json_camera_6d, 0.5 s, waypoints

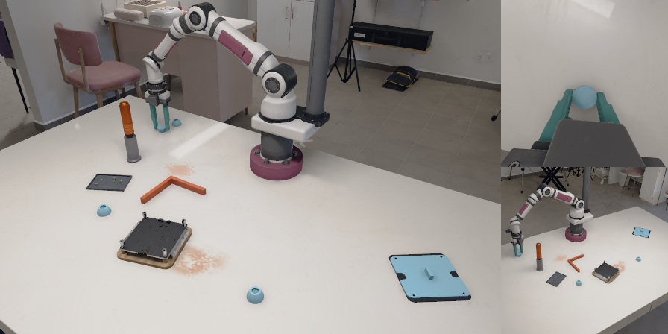R -333 -152 1501, 0 85 53, -96 -14 22, 37. Camera 1455, 0 -85 -53
{"arm": {"position": [-0.333, -0.152, 1.501], "rotation": [-0.265, 0.513, -0.816, -0.964, -0.141, 0.225], "gripper": 0.037}}

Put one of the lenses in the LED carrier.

{"arm": {"position": [-0.332, -0.191, 1.468], "rotation": [-0.274, 0.512, -0.814, -0.962, -0.147, 0.231], "gripper": 0.032}}
